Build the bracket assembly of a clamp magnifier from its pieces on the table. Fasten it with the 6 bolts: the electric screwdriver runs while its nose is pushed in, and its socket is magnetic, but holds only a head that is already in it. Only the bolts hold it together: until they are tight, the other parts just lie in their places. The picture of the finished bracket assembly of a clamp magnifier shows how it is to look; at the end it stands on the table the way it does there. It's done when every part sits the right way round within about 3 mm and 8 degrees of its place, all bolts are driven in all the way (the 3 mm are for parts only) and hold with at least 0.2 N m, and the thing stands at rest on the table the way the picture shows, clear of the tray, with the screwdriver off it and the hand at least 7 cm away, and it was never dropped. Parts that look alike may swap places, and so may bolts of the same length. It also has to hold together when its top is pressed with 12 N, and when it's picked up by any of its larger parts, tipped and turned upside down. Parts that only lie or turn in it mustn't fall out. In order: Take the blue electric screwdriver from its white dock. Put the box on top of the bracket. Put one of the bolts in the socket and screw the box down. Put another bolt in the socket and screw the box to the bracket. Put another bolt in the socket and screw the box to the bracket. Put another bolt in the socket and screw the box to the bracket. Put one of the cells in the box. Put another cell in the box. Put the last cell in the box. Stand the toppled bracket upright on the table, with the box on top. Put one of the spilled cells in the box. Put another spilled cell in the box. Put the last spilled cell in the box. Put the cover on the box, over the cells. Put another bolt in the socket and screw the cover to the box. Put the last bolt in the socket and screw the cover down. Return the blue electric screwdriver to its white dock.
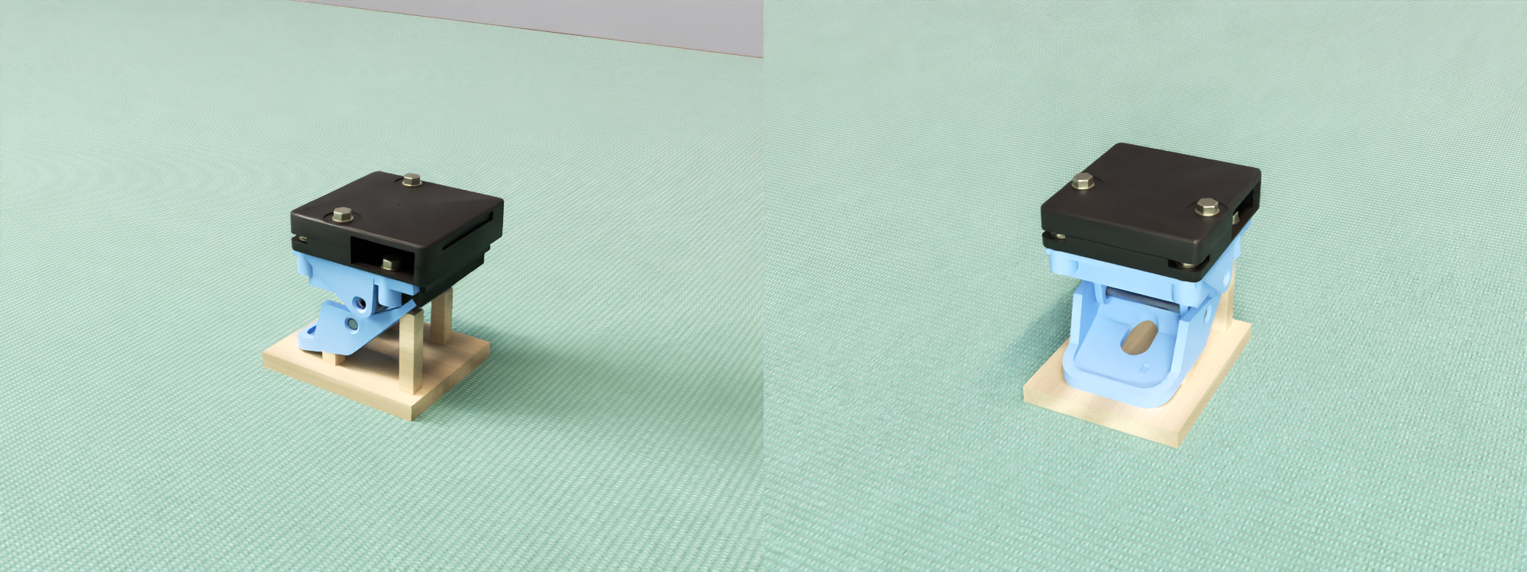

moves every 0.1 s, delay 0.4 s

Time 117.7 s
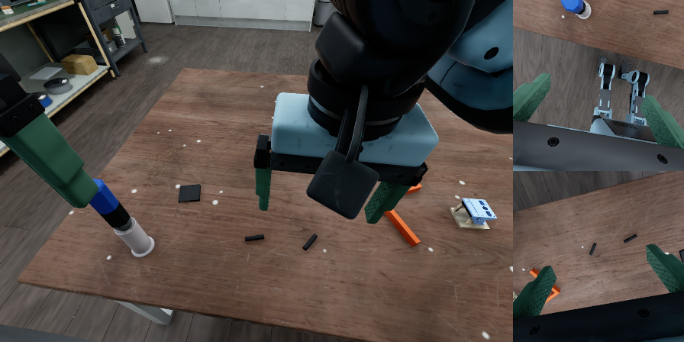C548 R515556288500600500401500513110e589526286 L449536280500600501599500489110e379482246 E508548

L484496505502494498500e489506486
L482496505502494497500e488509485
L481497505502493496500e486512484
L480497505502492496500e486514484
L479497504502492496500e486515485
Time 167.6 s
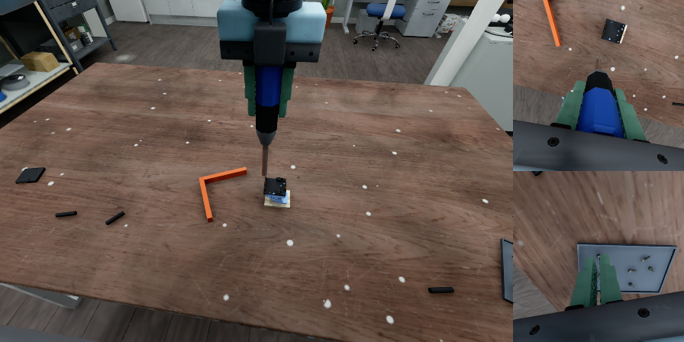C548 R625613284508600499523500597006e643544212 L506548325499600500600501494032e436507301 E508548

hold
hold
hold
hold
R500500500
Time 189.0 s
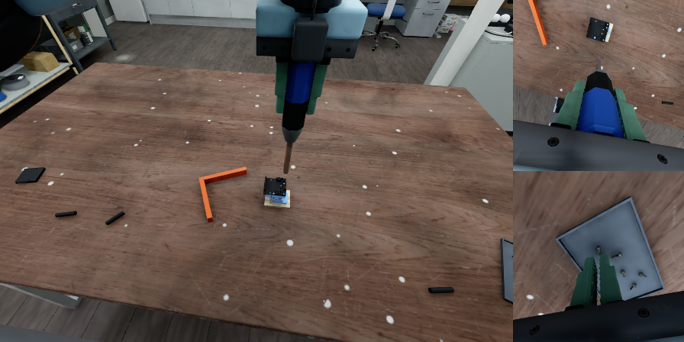C548 R635617281507600506434500575006e643542205 L512547325500600500600500494032e440507301 E508548

R501504502508500492500
R500505501507500492500
R500505501506500493500
R500504501504500496500
R500503500502500498500
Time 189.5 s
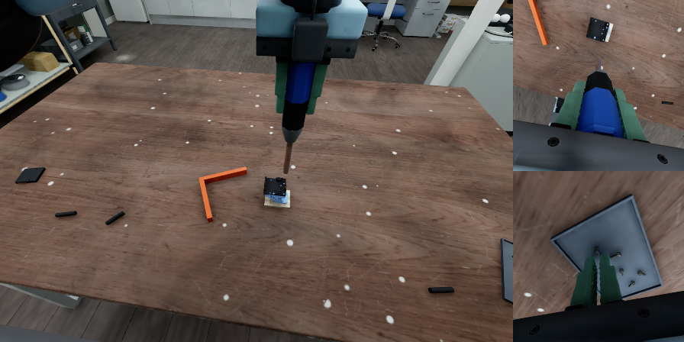C548 R636619282519597516434500575006e642542202 L512547325500600500600500494032e440507301 E508548

R500502500
R500502499
R500500500
hold
hold
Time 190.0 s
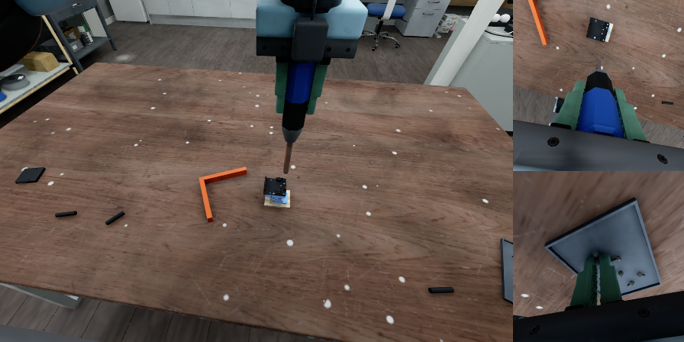C548 R636621283526594522434500575006e642542201 L512547325500600500600500494032e440507301 E508548

hold
hold
hold
R500500500500500500494
hold
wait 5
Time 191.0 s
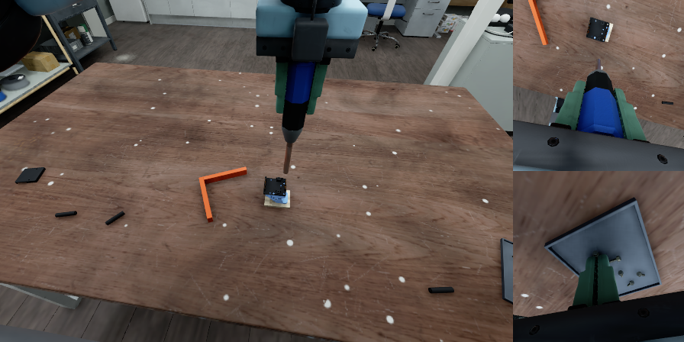C548 R636621283526594522434500575002e642542201 L512547325500600500600500494032e440507301 E508548

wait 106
R500496500
R500492500
R492487502498502502500
R482483504496504505500
R468487509494506508500
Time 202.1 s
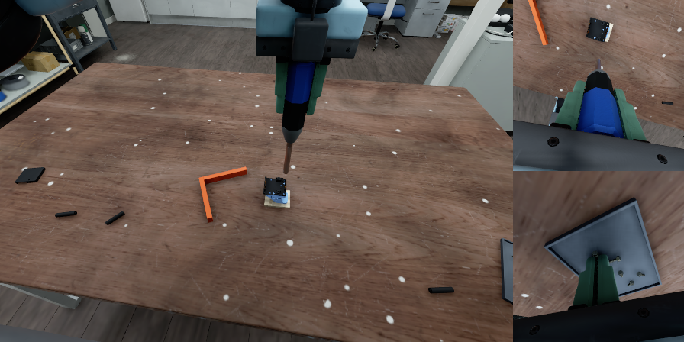C548 R636620283526594522434500575002e642542201 L512547325500600500600500494032e440507301 E508548

R456493513491508511500
R450497515490509513500
R449497515491510514500
R448496515491510515500
R448494516492510515500e493507539
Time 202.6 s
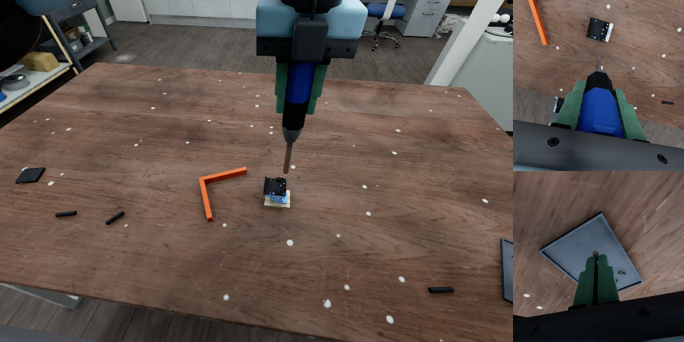C548 R623614286516598512441500581002e643544210 L512547325500600500600500494032e440507301 E508548

R448494516493510515500
R448493516493510516500
R449494517494510516500
R449494518494510516500
R449493520495510516500 L495501501499499496500
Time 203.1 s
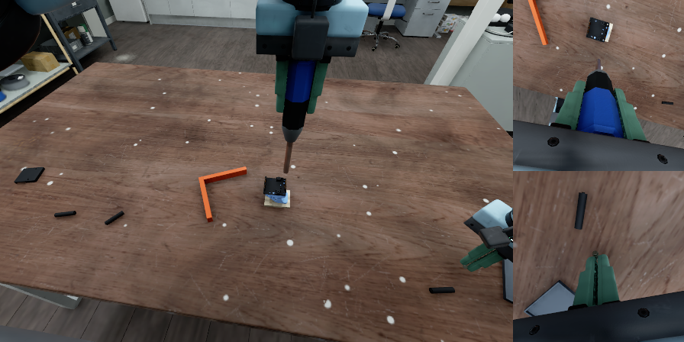C548 R594610294490599495457500590002e639548231 L512546325500600500600500494032e440506301 E508548

R449493520496510516500e486508525 L487503503498498490500
R447493520497510517500 L476508505495496482500
R447492520497510517500 L467513506493494475500
R447493520498510517500 L463520505492493471500
R446492520499510517500 L465520504492493470500
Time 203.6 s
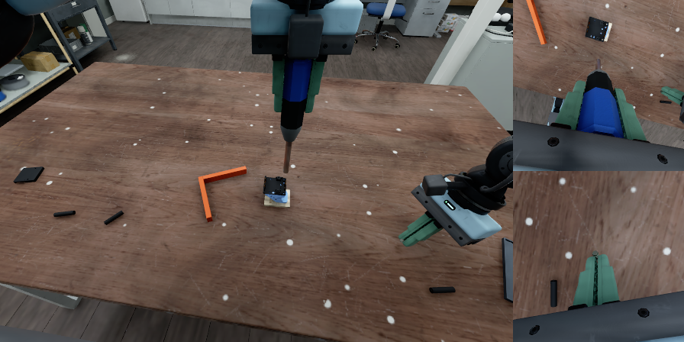C548 R566607305459591489475501597002e632554247 L509547326507600499600493496032e434508302 E508548

R448492520499510517500 L467523502492493471500e430547479
R449492520499510517500e482514516 L469528502493493471500
R449492520500510517500 L471531501493493471500
R449491521502510516500 L474530500493494472500
R459496515501508513500 L480529499494495479500
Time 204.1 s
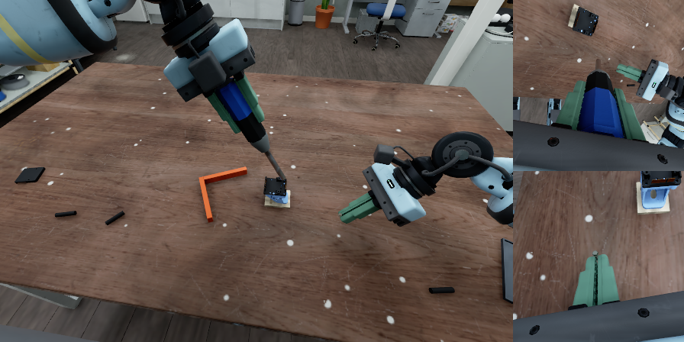C548 R537602315432573495494500600002e623562258 L492557328556582491583445511032e394530298 E508548

R473495511501505509500 L487518500497496486500
R488497506501503505500 L494508499498498492500
hold
R500500500
hold
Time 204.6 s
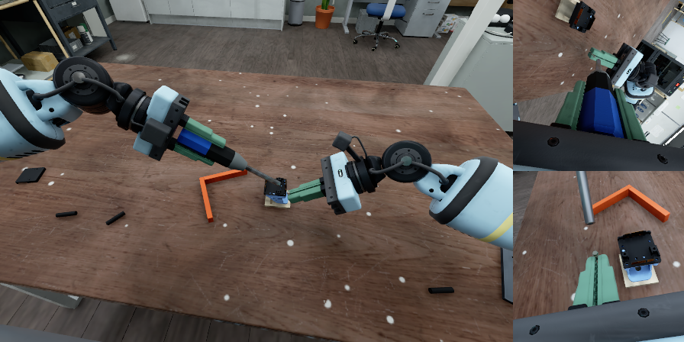C548 R513600325415553507509501600002e613571265 L479574328587549492550417526032e374551282 E508548

hold
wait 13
L502496499500499503500
L505491498500498507500
L513483497499496515500
L519476496498494524500
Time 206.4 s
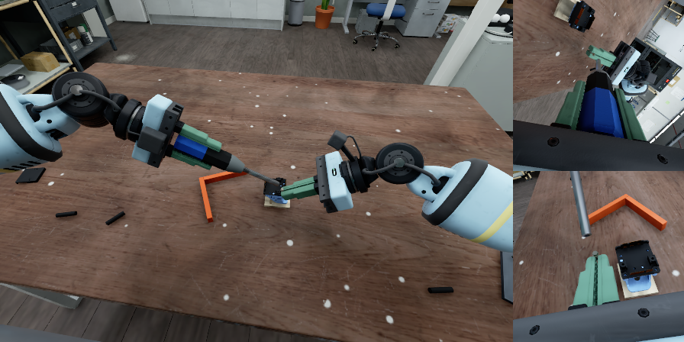C548 R512600325415552508510500600002e613572265 L479575328588547492548416527032e373552281 E508548

L525473496498492529500
L528475496498490530500
L531478498498490531500
L533481500498490531500
L535487501498491530500e580454516
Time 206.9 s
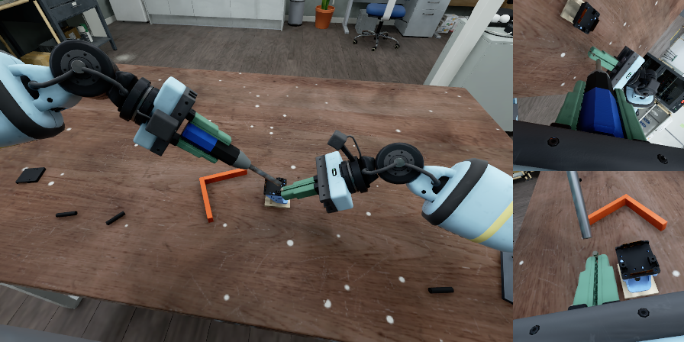C548 R512600325415552508510500600002e613572265 L485567327571570496567434532032e383537291 E508548

L535492501498492528500
L529495500498493523500
L520497501499495515500
L510498501500497507500
L503499501500499502500
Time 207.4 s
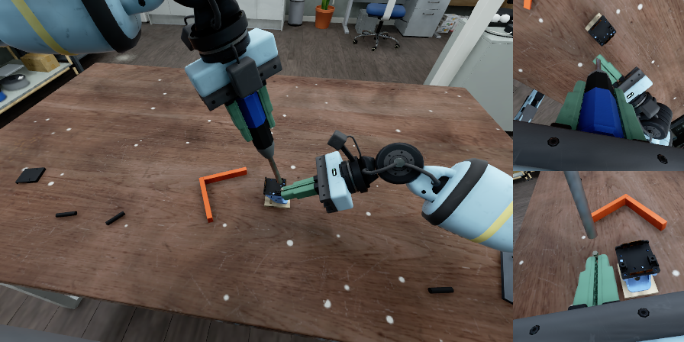C548 R512600325415552508510500600002e613572265 L503557326520598501586482548032e423512303 E508548

L500499500
hold
hold
hold
hold
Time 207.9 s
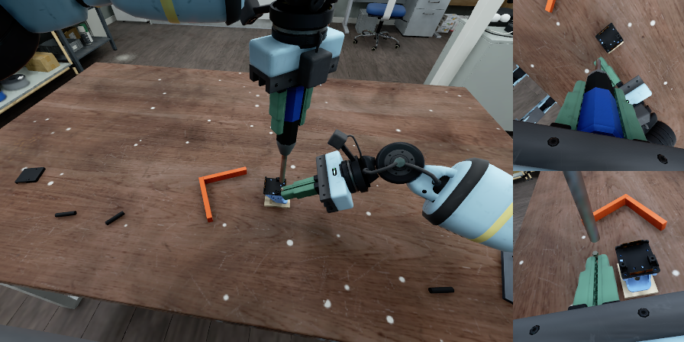C548 R512599325415552508510500600002e613572265 L510556327501600500584499554032e437509302 E508548

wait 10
L500499500500500501500
hold
hold
hold
hold
hold
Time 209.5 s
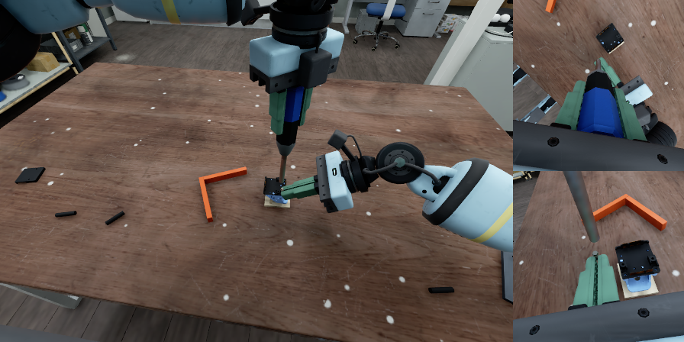C548 R512599325415552508510500600002e613572265 L510556327500600500584500554032e438509302 E508548

hold
L500500499
L501504498500501500500
L501506497500502500500
L501506497500503500500
L501505498
L500504499
L500502500
L500501501
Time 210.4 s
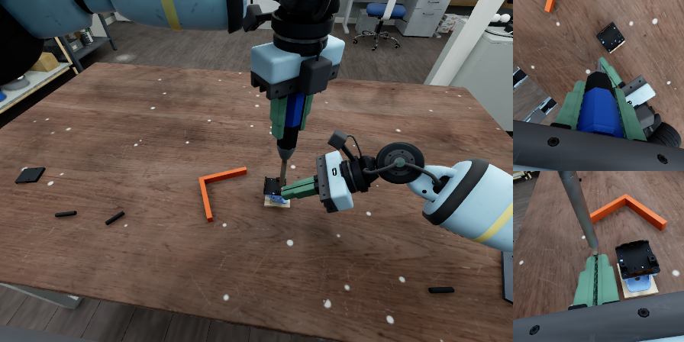C548 R512599325415552508510500600002e613572265 L511559326500600500586500552032e437510303 E508548

L500500501500499500500
L499500500500498500500
L499499498500497500500
L500499498500497500500
L501499499500497500500
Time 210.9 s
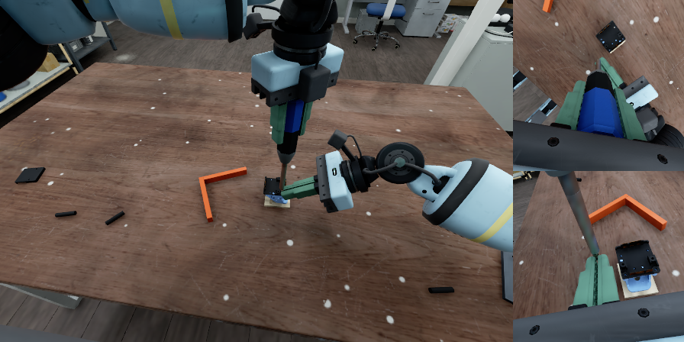C548 R512599325415552508510500600002e613572265 L511560326500600500586500552032e437511303 E508548

L502500501500497500500
L501500501500499500500
L499500500500502500500
L498500500500504500500
R500499499 L499500500500505500500
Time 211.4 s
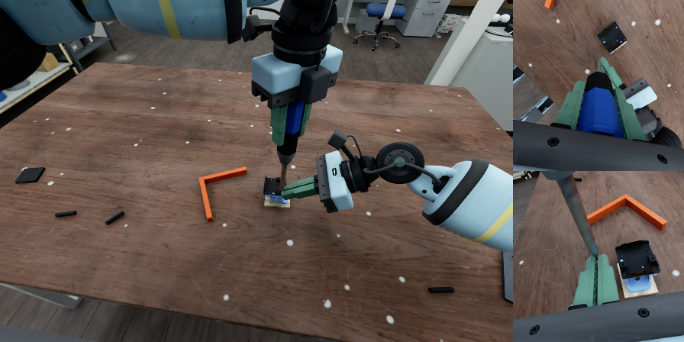C548 R512599325415552508510500600002e613572265 L511561326500600500582500557032e437511303 E508548

L500501500
L500500500501498501500
hold
hold
hold
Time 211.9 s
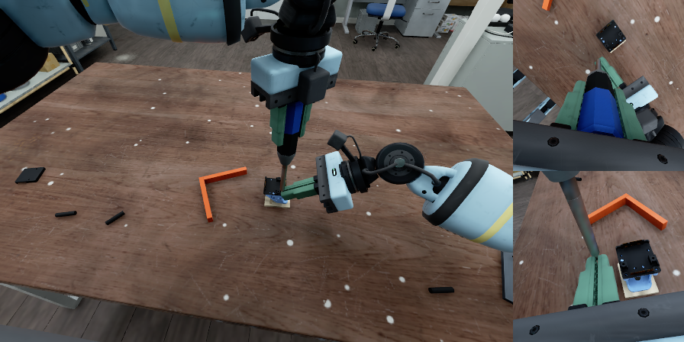C548 R512600325415552508510500600002e613571265 L511561326501600499586500552032e437512303 E508548

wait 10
L500498500
L500497500
L500497500501502500500
L500498501500505500500
L500499502500508500500
L501499501501507500500
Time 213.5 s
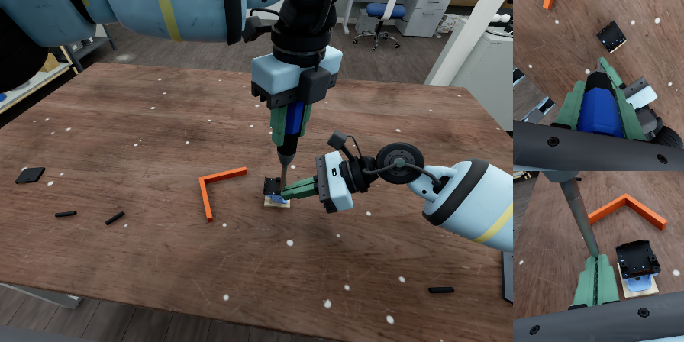C548 R512599325415552508510500600002e613571265 L511561326500600500584500554032e437511303 E508548

L500499499500499500500
L499499498500492500500
L500500498500490500500
L501500498500490500500
L502499500500489500500e502495498
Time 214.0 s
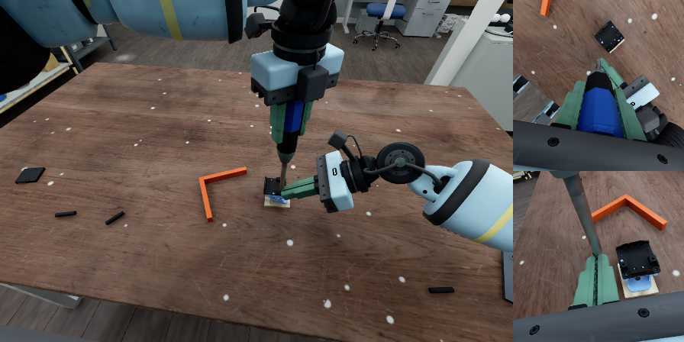C548 R512599325415552508510500600002e613571265 L511560326500600500589500546032e437512303 E508548

L501499501
R500500500 L500500501500504500500
L499501500500513500500
L499501501501516500500
L499500500501511500500
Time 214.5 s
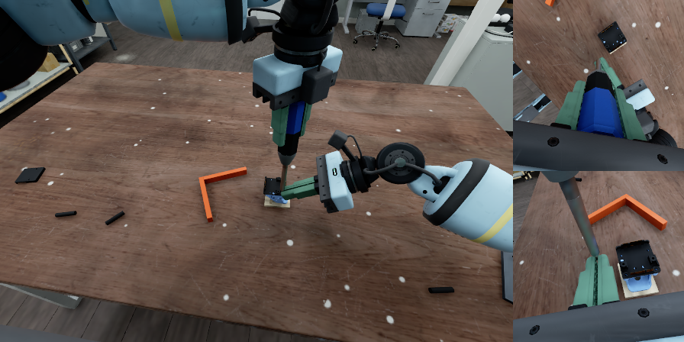C548 R512599325415552508510500600002e613571265 L511561326500600500578500562032e438510303 E508548

L499499500500498500500
L500499501500490500500
hold
L500500500
L500499500
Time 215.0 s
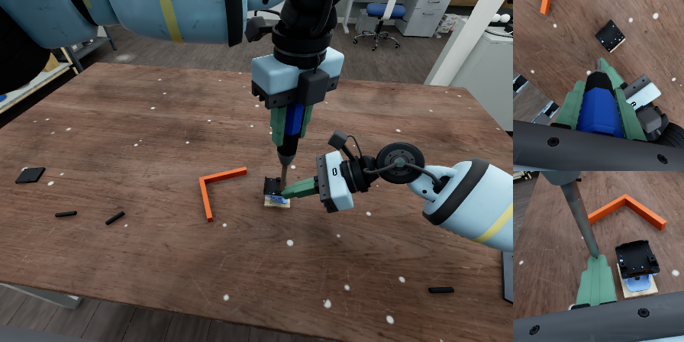C548 R512599325415552508510500600000e613572265 L511561326500600500588500547032e437512304 E508548

hold
hold
hold
hold
hold
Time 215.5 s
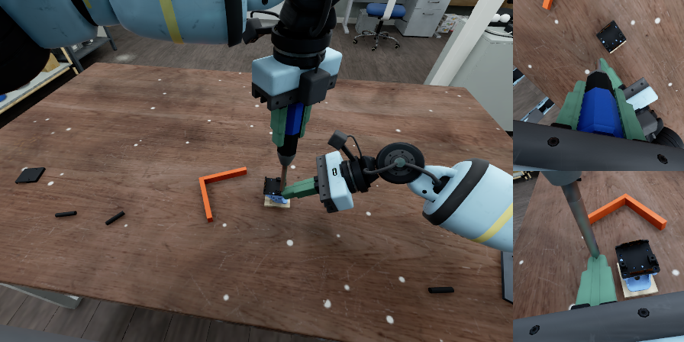C548 R512599325415552508510500600000e613572265 L511561326500600499584500554032e437512303 E508548

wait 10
R500500500500500500540
R500500500500500500540
R500500500500500500540
R500500500500500500540
R500500500500500500540
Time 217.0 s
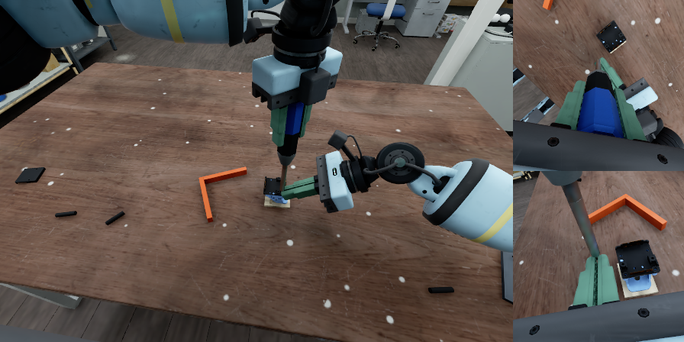C548 R512599325415552508510500600002e613572265 L511561326500600499584500554032e437512303 E508548

hold
hold
hold
hold
hold
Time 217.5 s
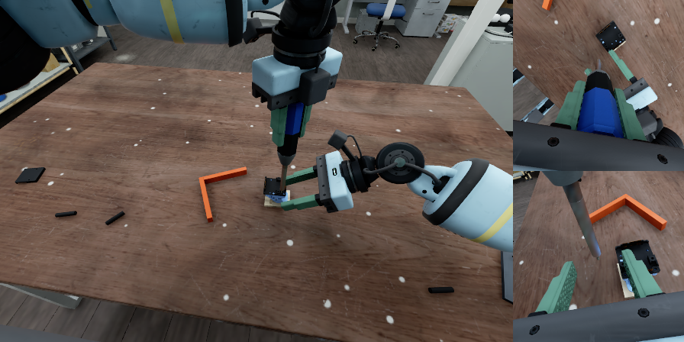C548 R512599325415552508510500600071e613572265 L511561326500600500584500554032e437512303 E508548

hold
R504500499
R510501498
R518504501
R524508506500500499500
R521519517500500497500 L500498500
R514530528500500495500 L500497500
R500534526500500495500 L501498506
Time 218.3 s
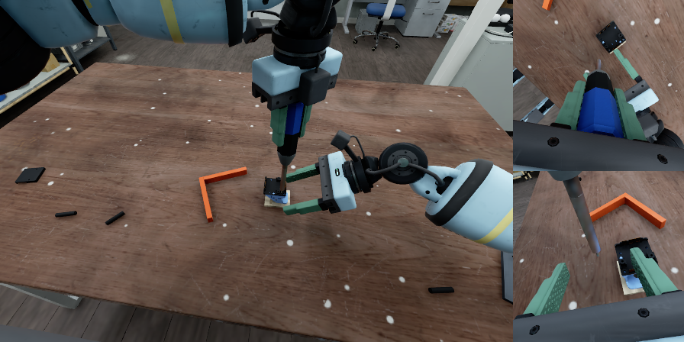C548 R515600325415552508510500600075e615572263 L511561326500600500584500554032e437512303 E508548

R487531518 L502501514
R481525509500501498500e481507512 L504503520
R481518504500501499500 L505504522
R486510502 L505505522
R492506500 L505506522
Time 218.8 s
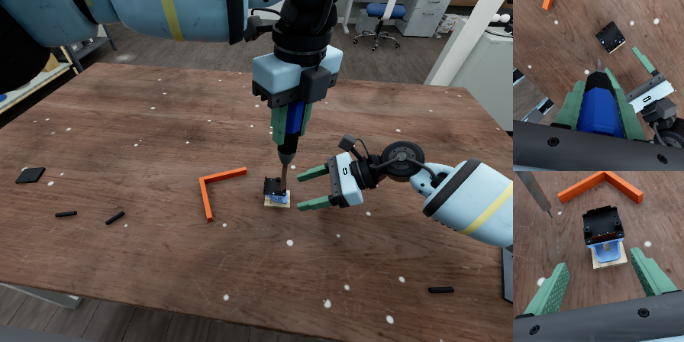C548 R521613336418557508510500600075e607576267 L511561328500600500584500554032e439512304 E508548

R496502500 L505507520501500501500
R499501499500500500460 L504510515
R499500500500500500460 L502511509
R500500500500500500460 L500511504
R500500500500500500460 L500509501
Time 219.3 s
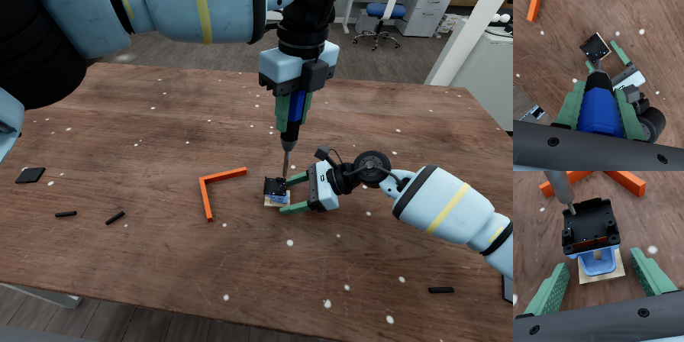C548 R514620337419558509510500599075e602578270 L514564340500600500584500554032e447516304 E508548

R500500500500500500490 L500506499
R500500500500500500490 L500502499
R500500500500500500490
hold
hold
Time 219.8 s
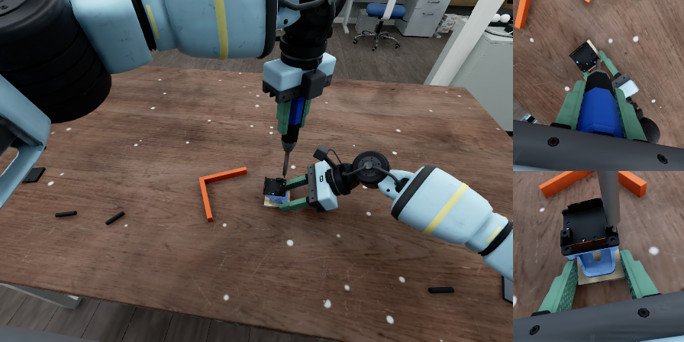C548 R514620337419557508510500599052e602578270 L515570343499600500584500554032e448520305 E508548

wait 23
L500500499
L501501498
L501501498
L501501499
L500501500
